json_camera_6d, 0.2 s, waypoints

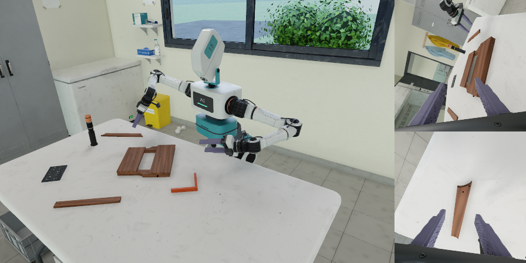R -422 -55 1942, -45 77 44, -12 44 -89, 66. L 38 74 1450, -90 2 44, 37 58 73, 66. Base. Camera 875, -4 -90 -44
{"right": {"position": [-0.422, -0.055, 1.942], "rotation": [0.883, 0.457, 0.108, -0.117, 0.437, -0.892], "gripper": 0.066}, "left": {"position": [0.038, 0.074, 1.450], "rotation": [0.237, -0.816, 0.527, 0.370, 0.577, 0.728], "gripper": 0.066}, "base": [0.000, 0.000, 0.000]}

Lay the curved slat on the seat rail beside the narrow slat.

{"right": {"position": [-0.427, -0.049, 1.946], "rotation": [0.883, 0.457, 0.108, -0.117, 0.437, -0.892], "gripper": 0.058}, "left": {"position": [0.038, 0.074, 1.450], "rotation": [0.237, -0.816, 0.527, 0.370, 0.577, 0.728], "gripper": 0.066}, "base": [0.000, 0.000, 0.000]}
